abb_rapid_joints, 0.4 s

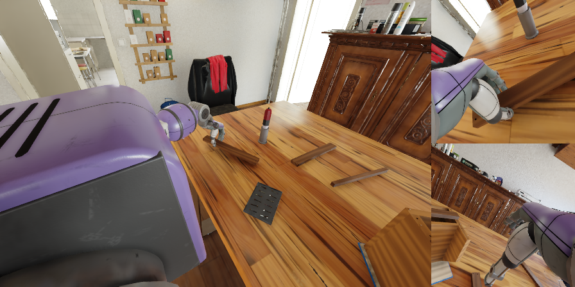R joints 29 73 15 122 55 -49 35, 539 -350 303, 51 13 -85, 86 0 52, 96, tips 15 -12 123, 21 106 124, 4 106 125, -13 107 122. L joints 34 67 5 61 66 -50 1, 453 674 53, 1 -2 -100, -88 -48 0, 30, tips 15 -24 124, 23 -69 125, 6 -69 125, -10 -44 55. Torso joints 391. Base. Head 63 36. Camera 139 78 527, 37 72 -58, 89 -46 0
T_ROB_R: MoveAbsJ [29.4,72.8,15.4,122.4,54.6,-48.9,34.9], vmax, fine, tool0;
T_ROB_R: g_MoveTo 96.0;
T_ROB_R: Set_thumb [15.1,-12.0,123.1];
T_ROB_R: Set_index [21.1,105.7,124.2];
T_ROB_R: Set_middle [4.0,106.3,125.3];
T_ROB_R: Set_ring [-12.5,106.8,121.6];
T_ROB_L: MoveAbsJ [33.7,66.8,5.1,61.2,65.7,-50.2,0.7], vmax, fine, tool0;
T_ROB_L: g_MoveTo 30.3;
T_ROB_L: Set_thumb [14.7,-23.9,124.2];
T_ROB_L: Set_index [22.9,-69.2,125.4];
T_ROB_L: Set_middle [6.1,-69.3,125.0];
T_ROB_L: Set_ring [-9.9,-43.6,55.5];
Set_torso [391.3];
Set_base [0.0,0.0,0.0];
Set_head [62.8,35.7];

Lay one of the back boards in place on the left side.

T_ROB_R: Set_thumb [14.9,-11.9,123.1];
T_ROB_R: Set_index [21.1,105.6,124.3];
T_ROB_R: Set_middle [3.9,106.2,125.3];
T_ROB_R: Set_ring [-12.6,106.7,121.6];
T_ROB_L: MoveAbsJ [41.4,66.2,7.5,59.6,78.4,-62.6,0.3], vmax, fine, tool0;
T_ROB_L: g_MoveTo 15.6;
T_ROB_L: Set_thumb [18.0,-60.0,110.2];
T_ROB_L: Set_index [20.9,-48.4,118.5];
T_ROB_L: Set_middle [5.5,-50.3,118.0];
T_ROB_L: Set_ring [-9.9,-43.6,55.4];
